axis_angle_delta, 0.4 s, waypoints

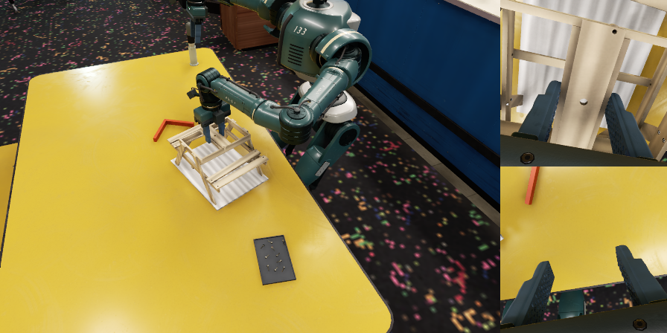R 389 -302 314, 14 5 -99, 0 -100 -5, 62. L 457 148 166, 0 1 -100, -95 -31 0, 44. Base. Camera 665 1005 885, -26 -66 -70, -93 36 0

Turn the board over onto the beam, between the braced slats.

right position: 0.7 -4.7 -0.5; rotation: -0.20 0.17 0.97 5.4; gripper: 6.4
left position: 0.0 0.0 0.7; gripper: 5.9
base: 0.0 0.0 0.0
